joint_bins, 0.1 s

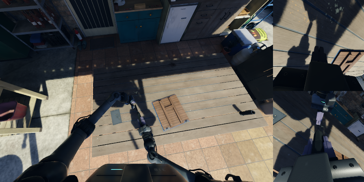R joints -20 20 -63 88 46 5 -31, 273 -35 152, 89 29 -36, 46 -59 67, 29. L joints 25 13 -48 59 -48 -34 113, 453 30 89, 8 -37 -92, 42 -83 37, 2. Torso joints 734. Base. Head 0 69. Camera 216 0 1001, 36 0 -93, 0 -100 0

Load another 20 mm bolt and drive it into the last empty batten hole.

128 128 128 128 128 128 128 0 128 128 128 128 128 128 128 0 128 128 128 128 128 128
